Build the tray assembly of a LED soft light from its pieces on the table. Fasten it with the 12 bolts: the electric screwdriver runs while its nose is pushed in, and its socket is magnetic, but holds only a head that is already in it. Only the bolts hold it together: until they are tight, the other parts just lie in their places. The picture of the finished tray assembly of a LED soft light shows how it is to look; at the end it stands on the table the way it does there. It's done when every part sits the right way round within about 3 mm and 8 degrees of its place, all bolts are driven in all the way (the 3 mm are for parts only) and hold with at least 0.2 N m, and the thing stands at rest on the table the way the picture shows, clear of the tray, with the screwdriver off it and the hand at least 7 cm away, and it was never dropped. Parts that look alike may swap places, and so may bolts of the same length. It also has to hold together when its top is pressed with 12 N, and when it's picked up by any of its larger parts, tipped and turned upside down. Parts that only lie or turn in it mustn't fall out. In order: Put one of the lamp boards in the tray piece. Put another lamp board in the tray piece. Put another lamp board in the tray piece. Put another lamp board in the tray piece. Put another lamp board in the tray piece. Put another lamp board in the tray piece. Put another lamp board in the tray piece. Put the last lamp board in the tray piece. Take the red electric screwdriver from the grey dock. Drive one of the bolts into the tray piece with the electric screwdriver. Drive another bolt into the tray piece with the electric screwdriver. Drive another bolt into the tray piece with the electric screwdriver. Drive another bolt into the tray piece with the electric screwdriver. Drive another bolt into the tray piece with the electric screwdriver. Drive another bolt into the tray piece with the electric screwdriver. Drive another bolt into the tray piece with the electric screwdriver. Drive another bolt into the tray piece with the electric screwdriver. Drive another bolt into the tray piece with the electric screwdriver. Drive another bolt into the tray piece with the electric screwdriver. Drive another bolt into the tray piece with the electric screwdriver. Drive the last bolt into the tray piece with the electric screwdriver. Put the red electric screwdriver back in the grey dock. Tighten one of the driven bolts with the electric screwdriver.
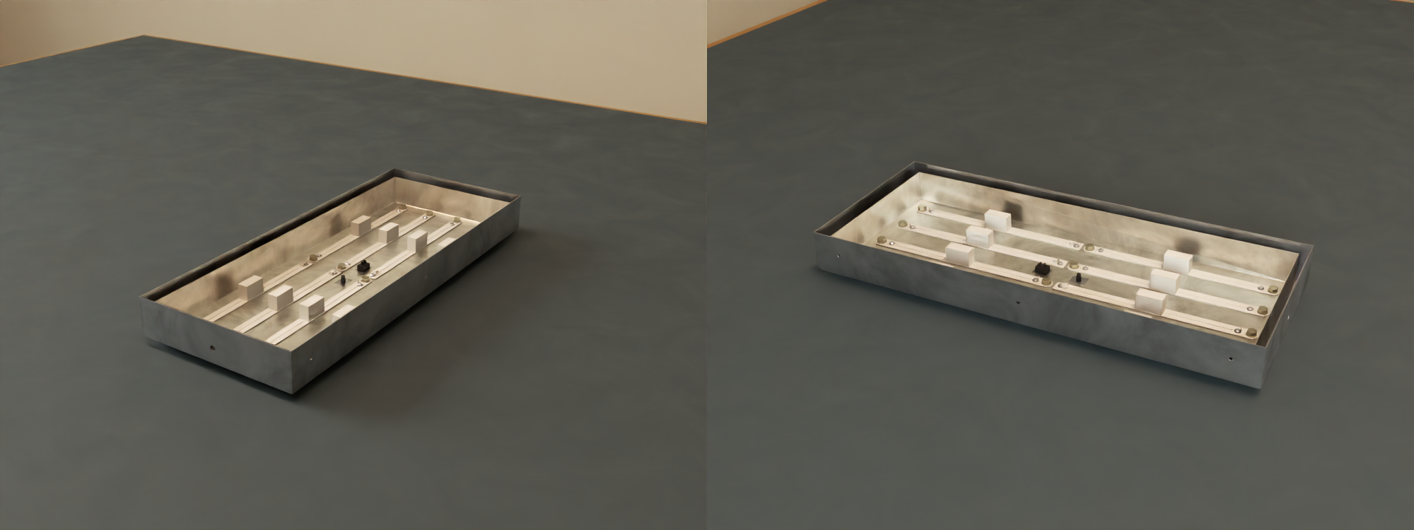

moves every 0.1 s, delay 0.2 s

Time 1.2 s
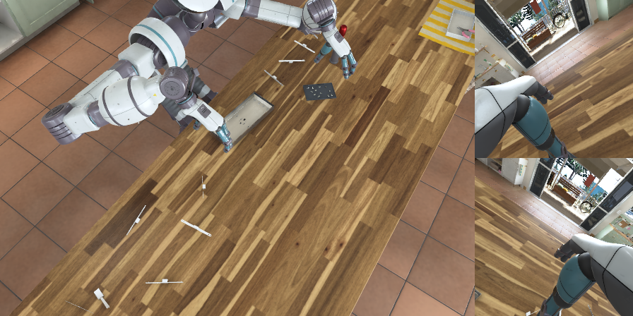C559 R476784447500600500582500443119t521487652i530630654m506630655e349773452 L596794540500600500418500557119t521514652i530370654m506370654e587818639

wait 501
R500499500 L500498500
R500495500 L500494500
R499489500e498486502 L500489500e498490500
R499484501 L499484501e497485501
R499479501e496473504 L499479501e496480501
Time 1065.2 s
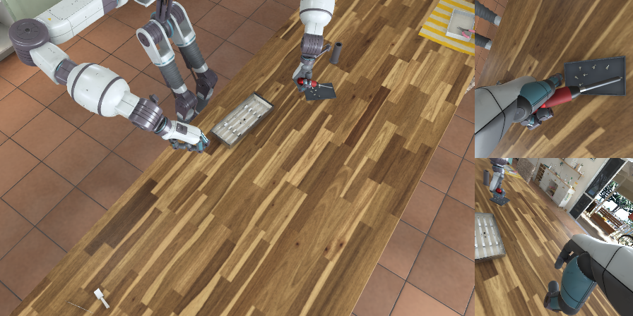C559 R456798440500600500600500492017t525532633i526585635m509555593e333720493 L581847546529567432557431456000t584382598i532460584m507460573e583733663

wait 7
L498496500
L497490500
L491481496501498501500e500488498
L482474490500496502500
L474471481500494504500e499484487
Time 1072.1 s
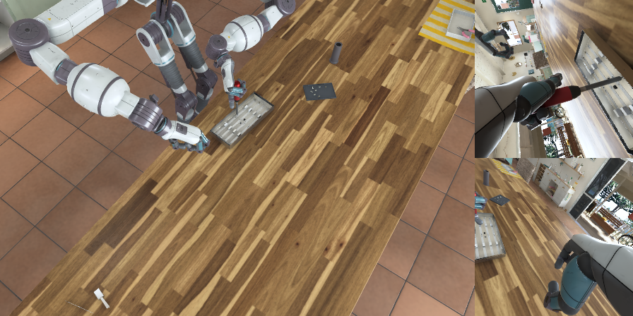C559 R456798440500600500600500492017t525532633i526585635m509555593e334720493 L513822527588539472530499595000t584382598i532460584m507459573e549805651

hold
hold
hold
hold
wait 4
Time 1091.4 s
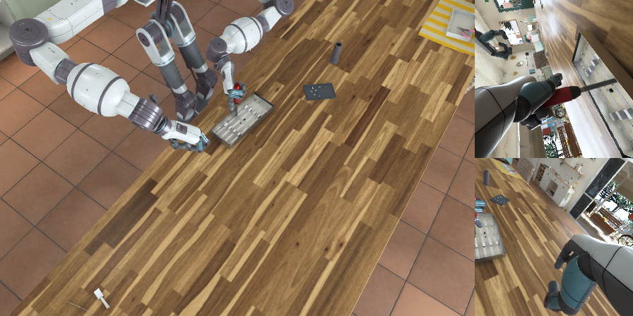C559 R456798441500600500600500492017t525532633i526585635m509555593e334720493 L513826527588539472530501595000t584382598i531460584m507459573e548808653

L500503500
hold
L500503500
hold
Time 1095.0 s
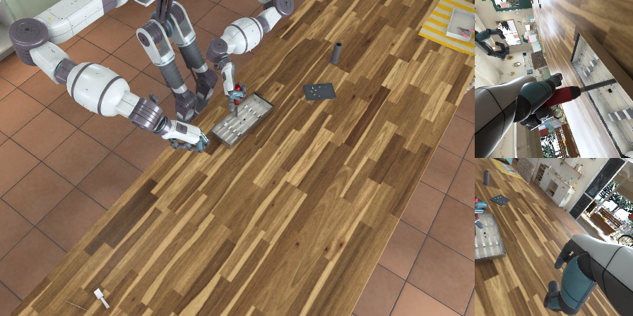C559 R456797441500600500600500492017t525532633i526585635m509555593e333720493 L513826526587542473530498595000t584382598i531459584m507460573e548807651

L512511474519501508500
L511513476518500508500
L509513478516500508500
L506506485510500506500
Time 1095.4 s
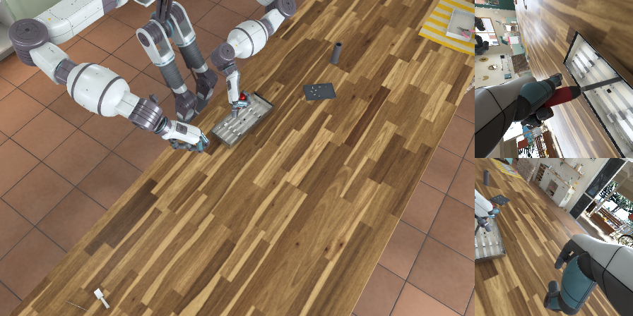C559 R456797440500600500600500492017t525532633i526585635m509555593e333720493 L518830516582555484532478592000t584382598i531459584m507459573e549801638

L504497492504500503500
L502489496
L503486496
L502488495
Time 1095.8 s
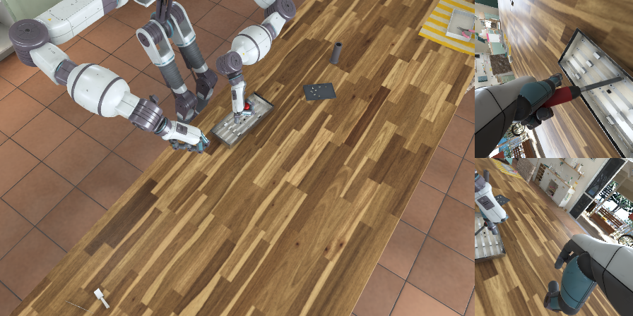C559 R457798440500600500600500492017t525532633i526585635m509555593e334720493 L520833510577563494534466588000t584382598i531459584m507459573e547798630

L502490495
L501495497
hold
L499500500
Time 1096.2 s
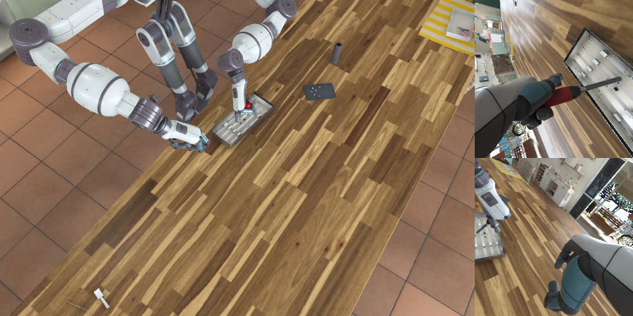C559 R456797441500600500600500492017t525532633i526585635m509555593e333720493 L521828508577563494534467588000t584382598i531459584m507459573e548796628

hold
hold
hold
hold
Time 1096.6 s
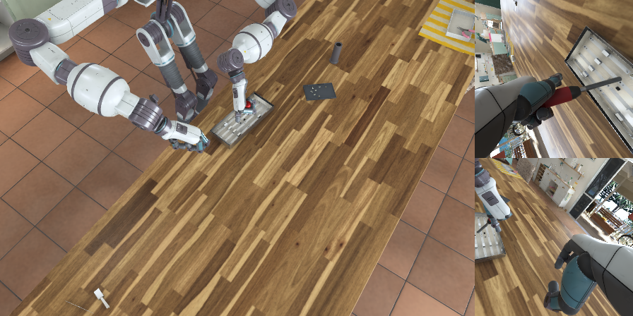C559 R456797440500600500600500492017t525532633i526585635m509555593e333720493 L521828508577563494534467588000t584382598i531459584m507459573e548795628

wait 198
L500499500
L500495500
L501489501e505492499
L512483507500500500500
L527480514500499500500
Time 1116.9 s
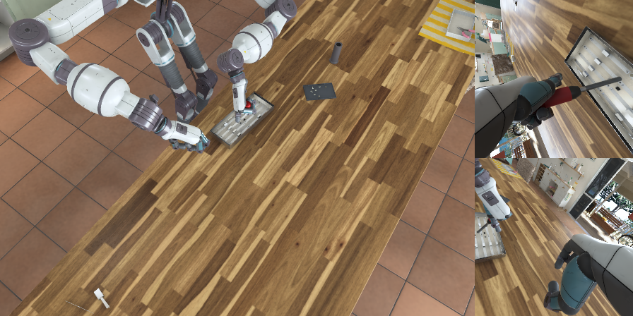C559 R456798440500600500600500492017t525532633i526585635m509555593e333720493 L522828508577563494534467588000t584382598i531459584m507459573e548795628

L539482522499497499500
L544484527498495498500
L545488530497493496500
L545488530496492494500e518493534
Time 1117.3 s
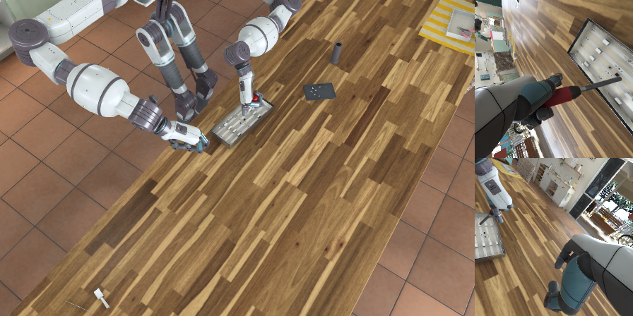C559 R456798440500600500600500492017t525532633i526585635m509555593e333720493 L531820513578562495532467589000t584382598i531459584m507459573e554791634

L544489531496491494500
L543490533496490494500
L542492535495489494500e511496535
L542492537495488493500
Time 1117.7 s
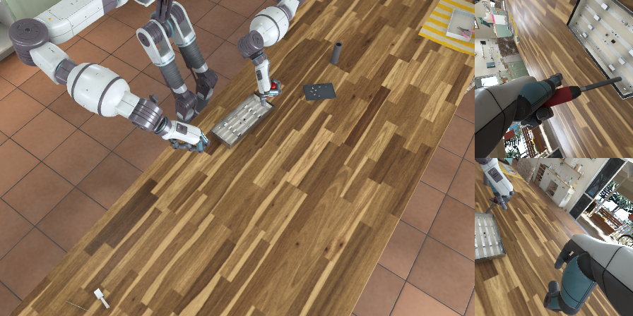C559 R456798440500600500600499492017t525532633i526585635m509555593e333720493 L550815526583556500520470593000t584382598i531459584m507459573e562788649

L541493537494488494500
L541495537494489494500e507497537
L542496537494489494500
L543497537495488495500
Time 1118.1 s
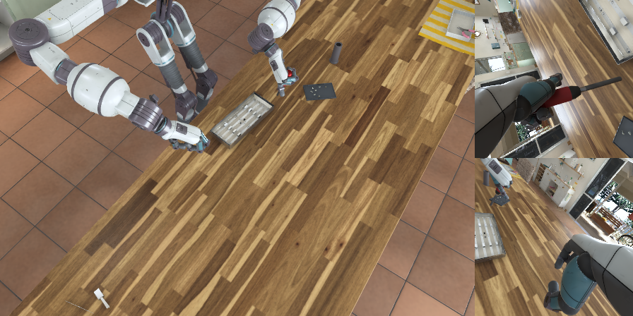C559 R457797440501600500600499492017t525532633i526585635m509555593e333720493 L568812541587549510502477597000t584382598i531459584m507459573e566788664

L542498537495488495500e502496534
L541498536494488495500
L540499536493489495500e501495533
L539502535494489496500
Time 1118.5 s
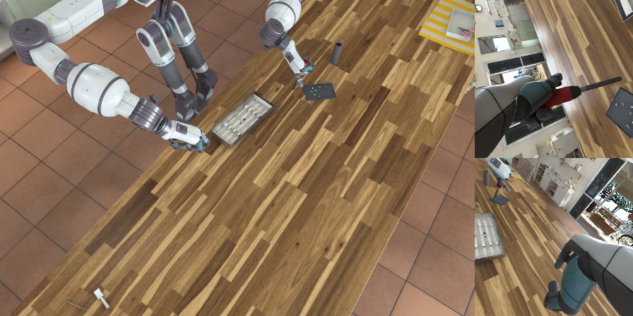C559 R456797440500600500600500492017t525532633i526585635m509555593e333720493 L586811558588543520485485598000t584382598i532459584m507459573e567786680

L540504534495490497500
L542506532495491498500e498494528
L540510528496494498500
L536513523497496499500
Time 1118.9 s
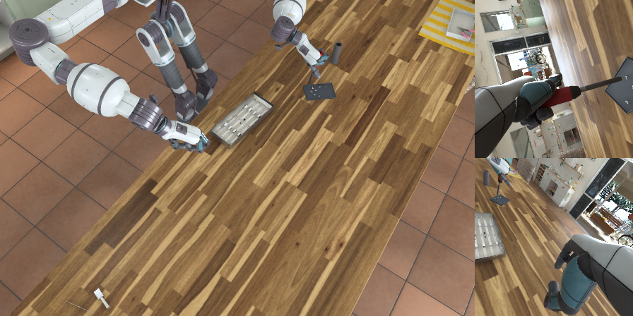C559 R456797440500600500600500492017t525532633i526585635m509555593e333720493 L602811573586540531469495595000t584382598i531459584m507459573e567785692

L528517516
L520517510499499500500e499499510
L510515505
L503511501
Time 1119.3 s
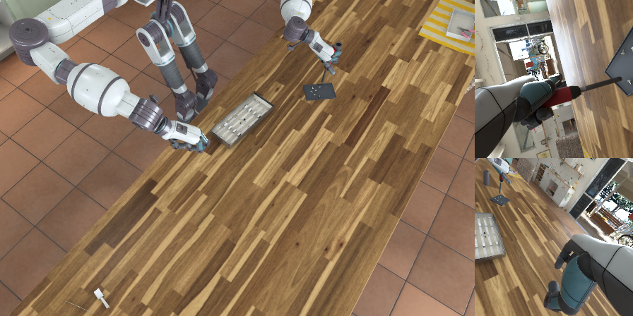C559 R457798441500600500600500492017t525532633i526585635m509555593e334720493 L618816583585540535462500592000t584382598i531459584m507459573e566783701

L500505500
hold
hold
hold
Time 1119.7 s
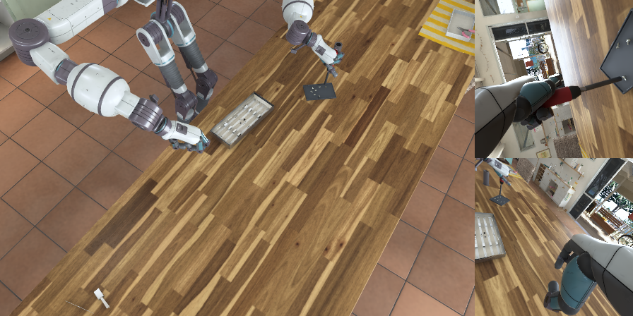C559 R456798440500600500600500492017t525532633i526585635m509555593e333720493 L620822584585539535461500592000t584382598i531459584m507459573e565784702

hold
hold
hold
hold
L500499500
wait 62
L500500500
L499502500
L499505500
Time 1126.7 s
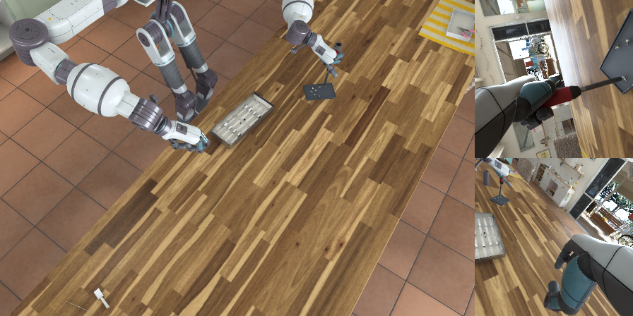C559 R456798440500600500600500492017t525532633i526585635m509555593e334720493 L620822584585539535462500592000t584382598i531459584m507459573e565784702

L498508500
L498509500
L499507500
L501504500
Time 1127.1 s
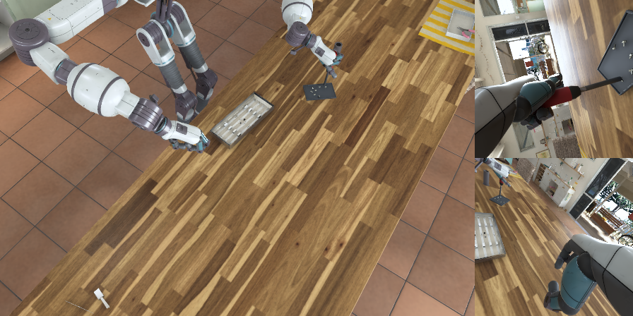C559 R456798440500600500600500492017t525532633i526585635m509555593e334720493 L620824584585539535462500592000t584382598i531459584m507459573e565785702

L502502500
L502502499
L502500498
L503499498
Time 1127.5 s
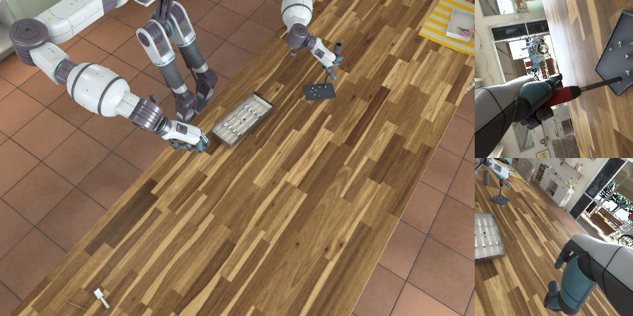C559 R456798440500600500600500492017t525532633i526585635m509555593e334720493 L620826584585539535462500592000t584382598i531459584m507459573e564786702

L503499498
L503500498
L502499499
L501497500
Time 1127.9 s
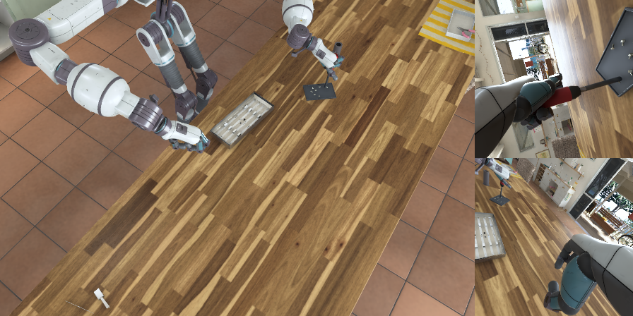C559 R456798440500600500600500492017t525532633i526585635m509555593e334720493 L622826583585539535461500592000t584382598i531459584m507459573e564786701

L499496500
L500493500
L504490501e504493502
L506489501499500500500
